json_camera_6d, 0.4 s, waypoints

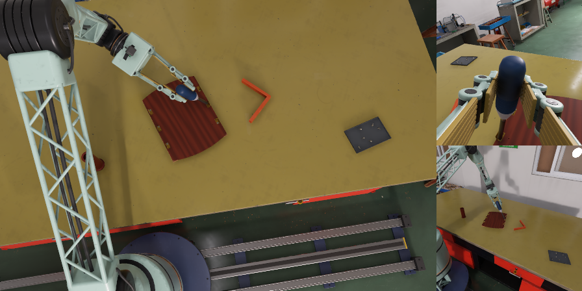R -114 -182 1158, 81 57 13, -59 79 15, 35. Base. Camera 1235, -1 -30 -95
{"arm": {"position": [-0.114, -0.182, 1.158], "rotation": [0.020, 0.203, -0.979, -0.588, 0.794, 0.152], "gripper": 0.035}, "base": [0.000, 0.000, 0.000]}

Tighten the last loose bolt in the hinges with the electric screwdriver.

{"arm": {"position": [-0.113, -0.192, 1.151], "rotation": [0.050, 0.185, -0.982, -0.601, 0.791, 0.118], "gripper": 0.026}, "base": [0.000, 0.000, 0.000]}
